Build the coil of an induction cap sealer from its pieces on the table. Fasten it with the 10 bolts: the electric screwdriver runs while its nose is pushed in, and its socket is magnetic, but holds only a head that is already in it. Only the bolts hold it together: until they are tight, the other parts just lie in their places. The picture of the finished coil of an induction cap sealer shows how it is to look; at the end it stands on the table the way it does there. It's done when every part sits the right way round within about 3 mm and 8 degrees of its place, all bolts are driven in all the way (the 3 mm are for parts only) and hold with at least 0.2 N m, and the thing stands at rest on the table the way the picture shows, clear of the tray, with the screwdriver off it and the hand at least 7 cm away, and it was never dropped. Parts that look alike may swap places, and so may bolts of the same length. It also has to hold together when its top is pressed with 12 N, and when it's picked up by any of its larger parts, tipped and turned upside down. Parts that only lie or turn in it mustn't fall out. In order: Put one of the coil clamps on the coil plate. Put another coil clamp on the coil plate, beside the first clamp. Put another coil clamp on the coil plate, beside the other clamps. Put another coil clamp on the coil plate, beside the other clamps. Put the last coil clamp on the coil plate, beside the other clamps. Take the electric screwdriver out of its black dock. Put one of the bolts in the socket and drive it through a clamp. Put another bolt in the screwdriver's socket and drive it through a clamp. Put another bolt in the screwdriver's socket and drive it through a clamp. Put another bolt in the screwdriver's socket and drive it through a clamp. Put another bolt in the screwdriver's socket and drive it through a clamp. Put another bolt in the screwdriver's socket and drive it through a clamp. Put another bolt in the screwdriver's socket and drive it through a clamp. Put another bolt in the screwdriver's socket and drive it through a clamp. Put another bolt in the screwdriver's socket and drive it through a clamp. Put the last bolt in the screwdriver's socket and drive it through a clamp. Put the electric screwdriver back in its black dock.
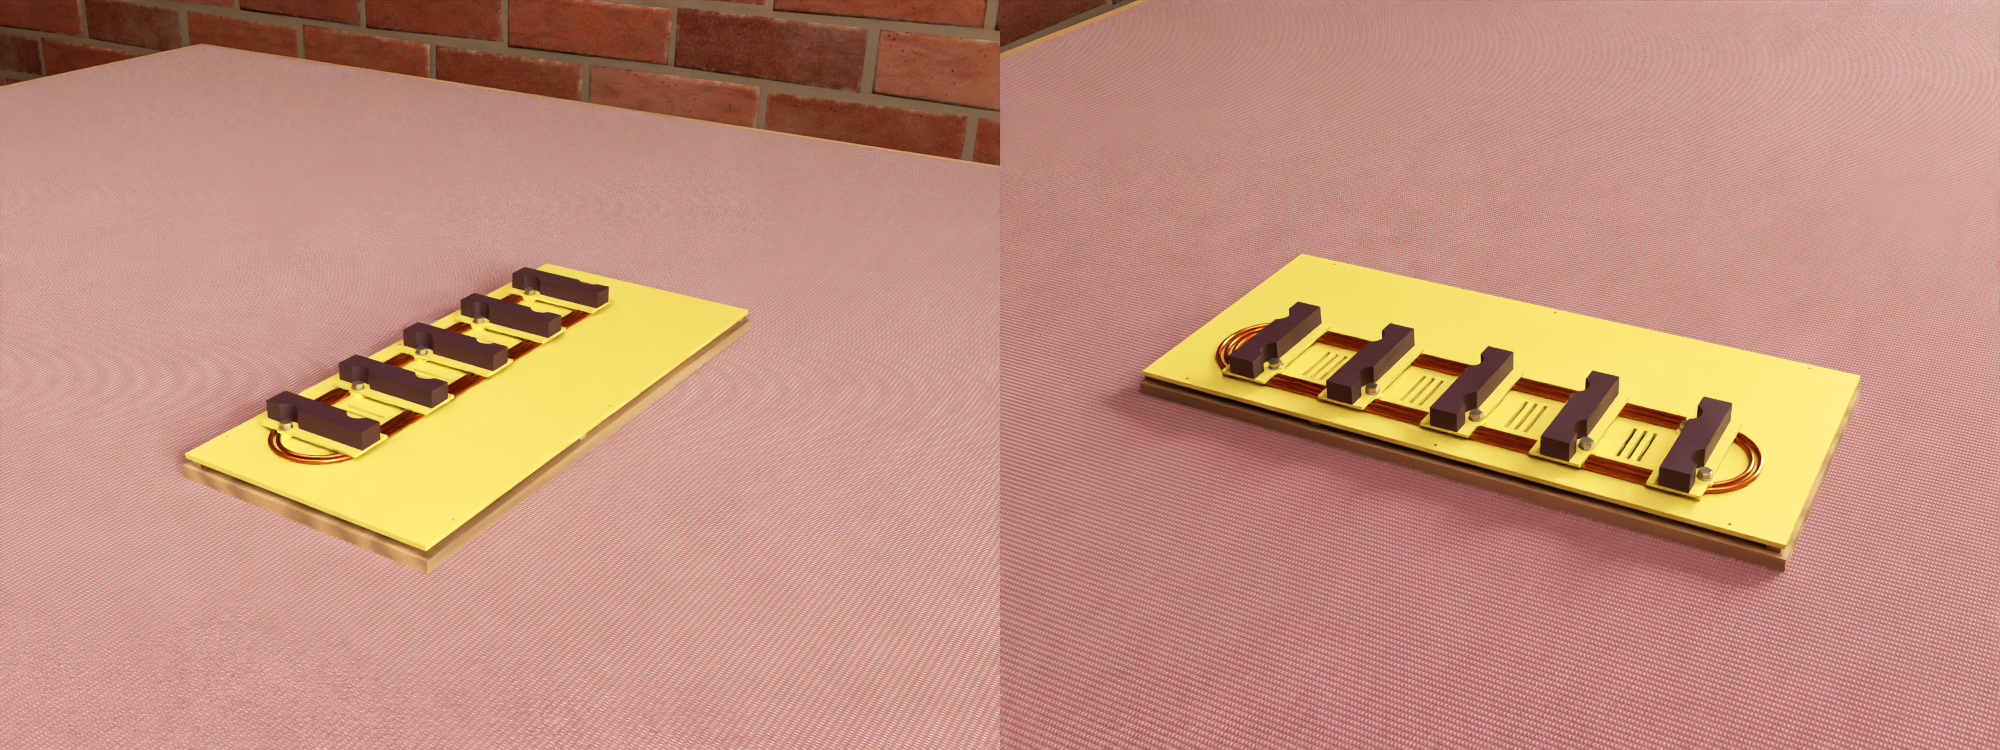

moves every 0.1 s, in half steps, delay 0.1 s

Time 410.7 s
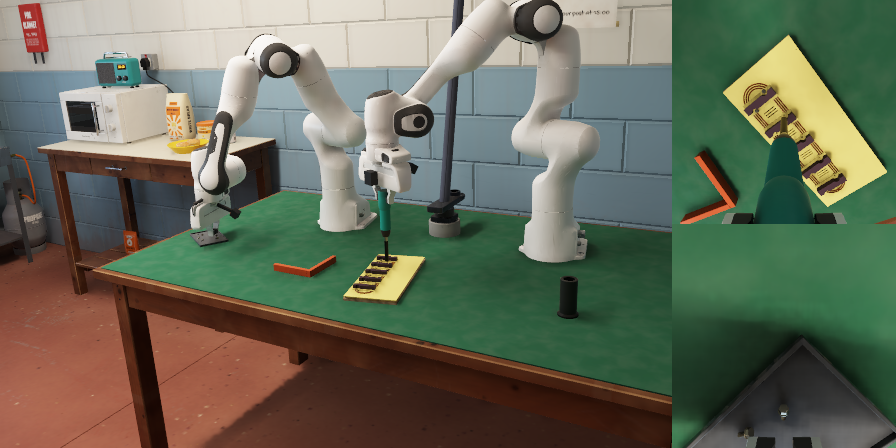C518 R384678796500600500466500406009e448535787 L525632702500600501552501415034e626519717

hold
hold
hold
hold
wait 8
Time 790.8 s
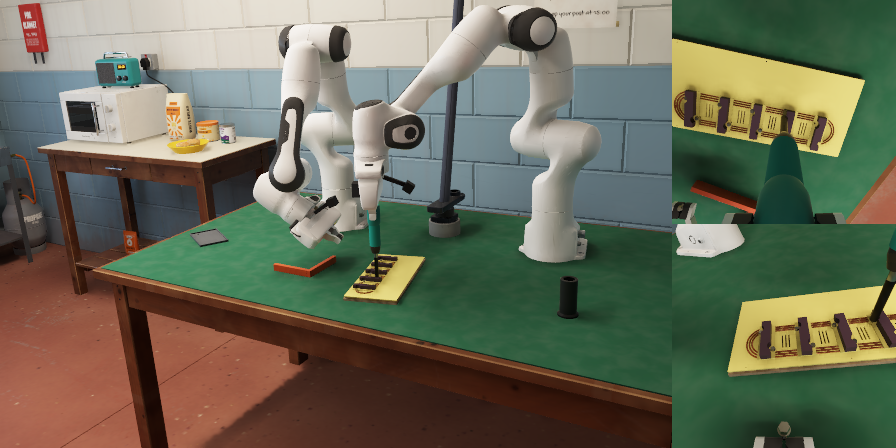C518 R495663719581554475465509407002e482528775 L516634678499600500486500401034e616523704

R603498489485492495500
R596504491489494497500
R578524492 L500506503
R552544494499500499500
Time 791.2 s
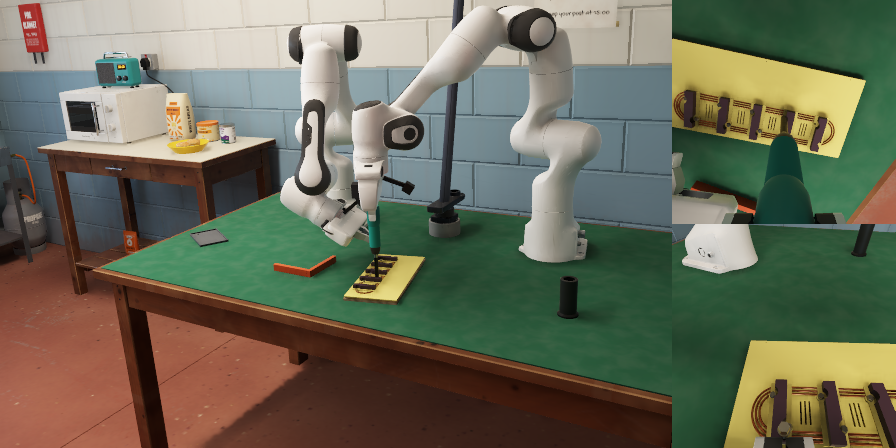C518 R517663717584548474471500404002e489528773 L516635678500600501486501401034e615523704

R527550496 L501508501
R507544499
R497528500
R497514500
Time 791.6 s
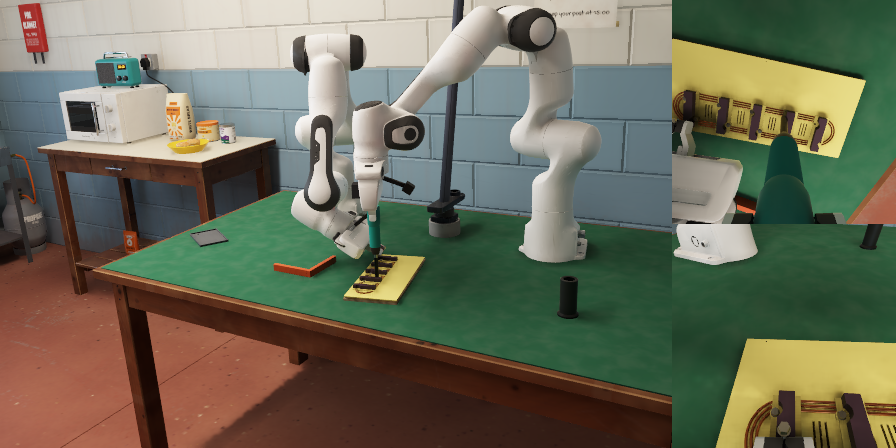C518 R522673716584548474471500404002e492535763 L516635678499600500486500401034e615523704

R499506499
R500504500
R500504500 L500508500
R499506501
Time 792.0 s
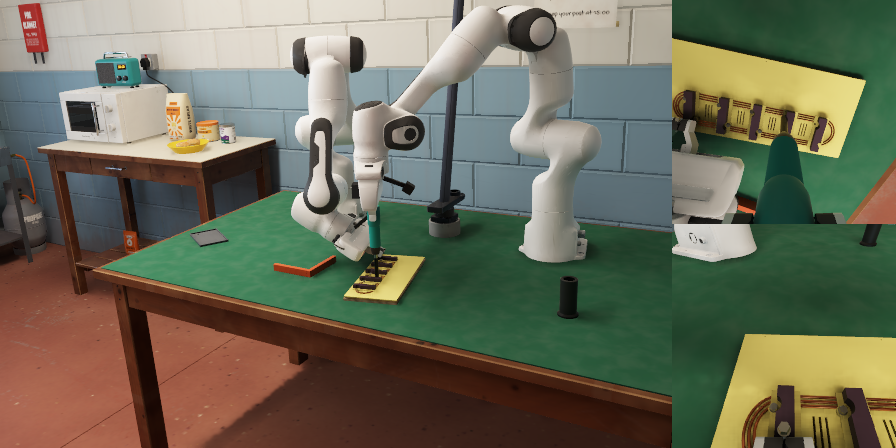C518 R522674716584548474470500404002e492536762 L516635678499600500486500401034e615523704

hold
hold
hold
hold
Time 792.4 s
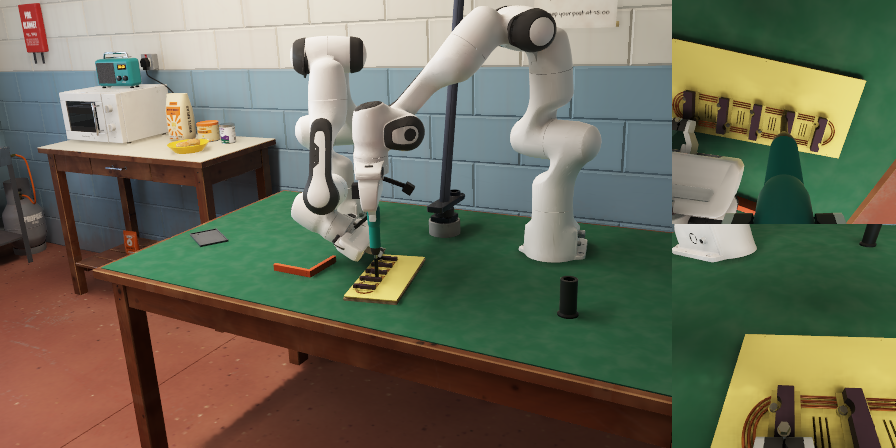C518 R522674716584547474470500404002e492536762 L516635678500600500486500401034e615523704

hold
L500508500
hold
L501508499
